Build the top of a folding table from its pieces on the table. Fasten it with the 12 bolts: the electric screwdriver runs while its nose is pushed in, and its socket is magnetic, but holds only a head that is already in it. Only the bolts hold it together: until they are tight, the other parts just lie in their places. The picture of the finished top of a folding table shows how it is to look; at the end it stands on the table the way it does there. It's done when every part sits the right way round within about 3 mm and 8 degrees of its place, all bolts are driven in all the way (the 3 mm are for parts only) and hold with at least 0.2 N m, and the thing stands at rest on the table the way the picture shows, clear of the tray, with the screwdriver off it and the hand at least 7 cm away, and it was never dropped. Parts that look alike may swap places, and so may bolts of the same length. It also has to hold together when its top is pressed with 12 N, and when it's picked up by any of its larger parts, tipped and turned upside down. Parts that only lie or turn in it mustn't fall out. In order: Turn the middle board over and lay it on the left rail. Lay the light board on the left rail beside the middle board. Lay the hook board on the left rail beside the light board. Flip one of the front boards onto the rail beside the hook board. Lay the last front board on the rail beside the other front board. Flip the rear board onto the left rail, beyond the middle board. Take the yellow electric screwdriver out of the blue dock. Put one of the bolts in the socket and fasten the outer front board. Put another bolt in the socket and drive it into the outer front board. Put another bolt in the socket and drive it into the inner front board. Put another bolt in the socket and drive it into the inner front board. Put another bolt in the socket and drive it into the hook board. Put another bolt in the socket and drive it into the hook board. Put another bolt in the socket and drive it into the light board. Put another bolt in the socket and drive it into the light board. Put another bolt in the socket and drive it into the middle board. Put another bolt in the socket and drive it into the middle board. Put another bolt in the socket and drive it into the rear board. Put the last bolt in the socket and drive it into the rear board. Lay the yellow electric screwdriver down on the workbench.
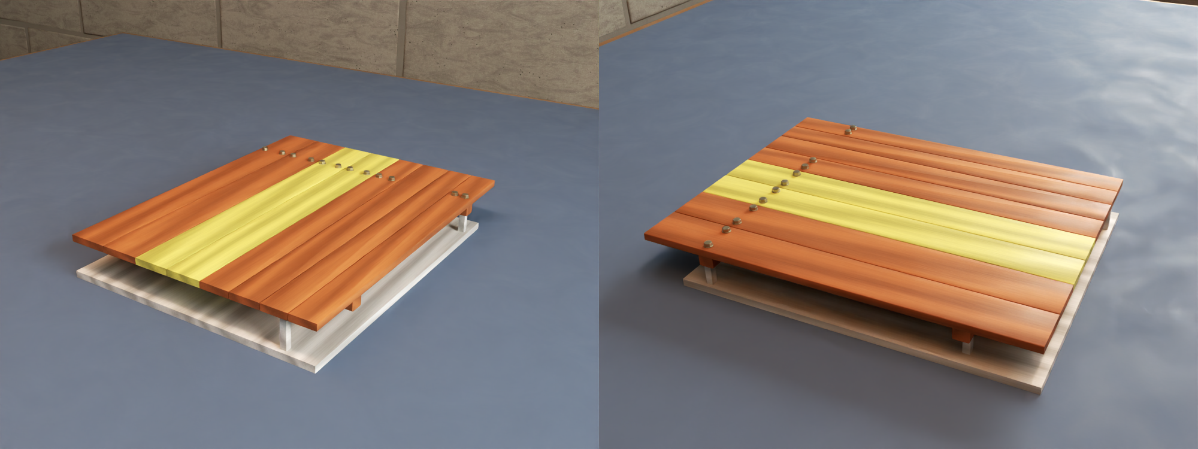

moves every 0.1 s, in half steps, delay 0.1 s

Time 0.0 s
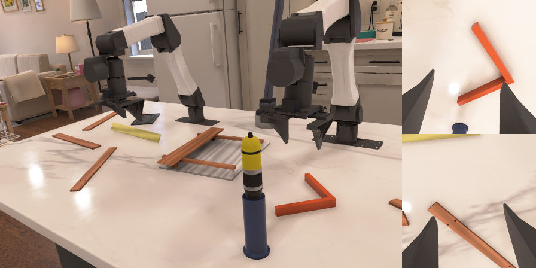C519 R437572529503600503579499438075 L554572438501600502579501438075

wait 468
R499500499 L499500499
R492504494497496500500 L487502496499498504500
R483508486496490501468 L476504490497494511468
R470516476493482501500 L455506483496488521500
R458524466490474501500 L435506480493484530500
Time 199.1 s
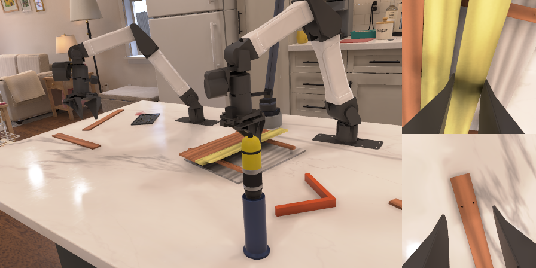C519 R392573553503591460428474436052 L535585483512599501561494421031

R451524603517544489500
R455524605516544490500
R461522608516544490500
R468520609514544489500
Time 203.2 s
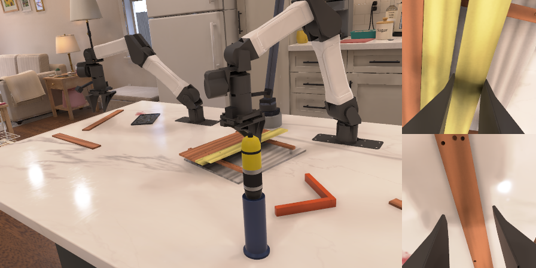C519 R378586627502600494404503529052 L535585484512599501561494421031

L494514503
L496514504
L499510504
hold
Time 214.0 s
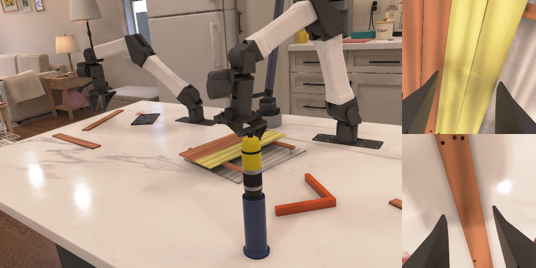C519 R378586628502600494404503529052 L531585488500598517562514423066

L507496533499500499500
L509500531
L506504523
L503508514
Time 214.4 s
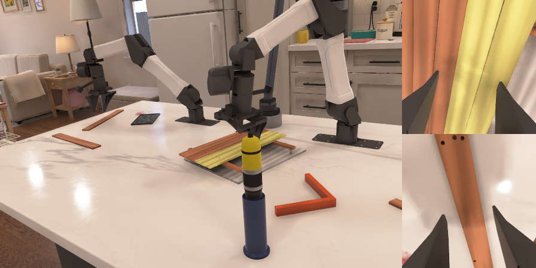C519 R378586628502600494404503529052 L532585493500599517562513423066

L501512507497500500500
L500512503
L500510500
L499510499497498500500
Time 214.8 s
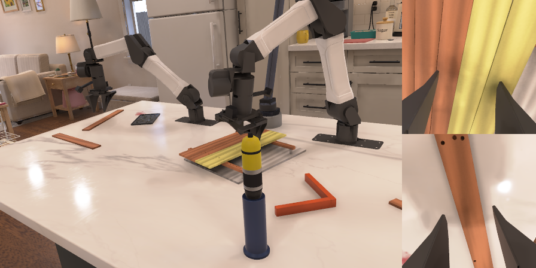C519 R378586628502600494404503529052 L532587495500599516562512423066

L499510499496500501500
hold
L499512499
hold
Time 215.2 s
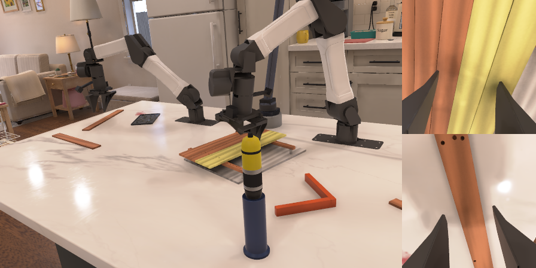C519 R378586628502600494404503529052 L532587495500599515563512423066

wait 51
R504510501
R504520501
R506532503
R503540503500500500500
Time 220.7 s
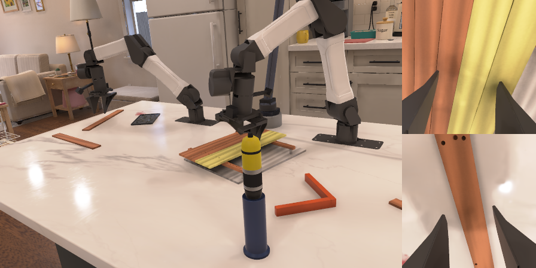C519 R378589627502600493405504529052 L532587495500599515563512423066

R501542504
R503534506501498501500
R501522504
R501514504501500501495
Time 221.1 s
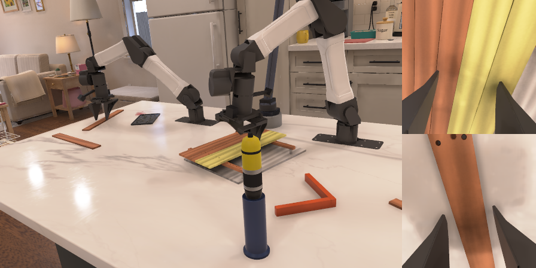C519 R379596628502600493404504529052 L532587495500599515563512423066

R501506504
R500502503501500501495
R504502501501500499495
R503502503500500500495
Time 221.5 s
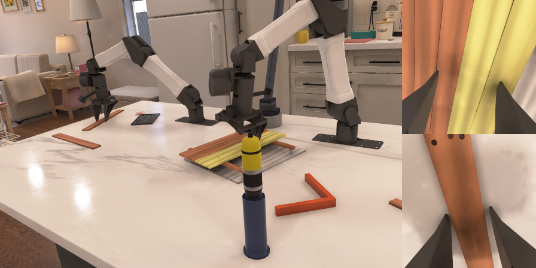C519 R378598628502600494404503529042 L532587495500599515563512423066

R503502506500500500495
R503502503501500499495
R501500501503500500495
R501500504501500501495
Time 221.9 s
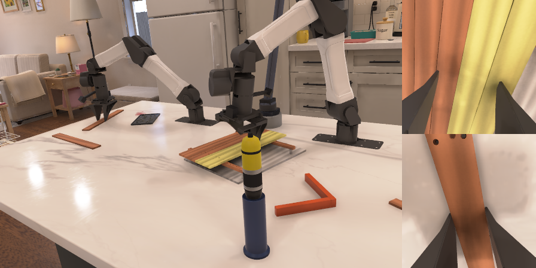C519 R379598628502600493404504529035 L532587495500599515563512423066

hold
R501502501501500499495
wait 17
R501500504
R501494504
R501486501 L500510497
R499476496501496501500 L499508499
